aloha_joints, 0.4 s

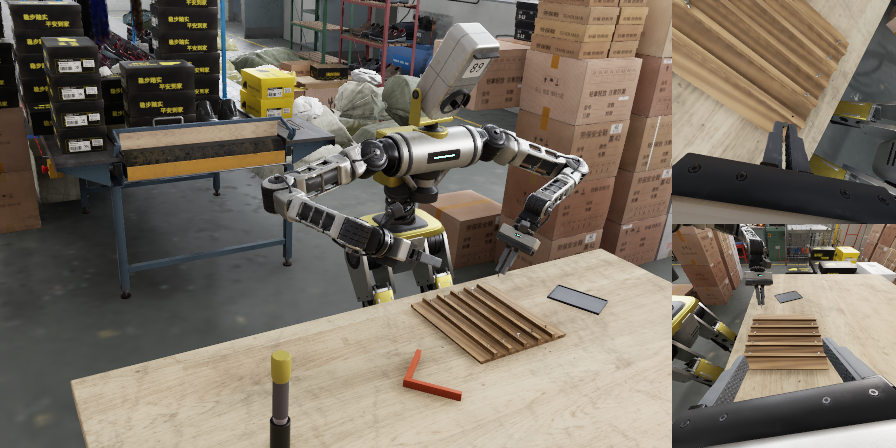R joints 36 80 -37 97 144 -78 85, 390 -282 242, 2 89 -46, 98 8 20, 100. L joints 54 63 -80 134 73 -55 -1, 295 106 80, 4 -53 -85, -93 -33 17, 6. Torso joints 385. Base. Camera 1439 -1162 897, -78 48 -39, 50 86 5
[0.935, 1.101, -1.389, 2.334, 1.269, -0.953, -0.017, 0.05, 0.636, 1.391, -0.647, 1.690, 2.509, -1.355, 1.475, 0.91, 0.385, 0.000, 0.000, 0.000]

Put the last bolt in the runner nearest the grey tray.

[0.806, 1.085, -1.447, 2.318, 1.122, -0.700, -0.247, 0.00, 0.636, 1.391, -0.647, 1.690, 2.509, -1.355, 1.475, 0.91, 0.385, 0.000, 0.000, 0.000]
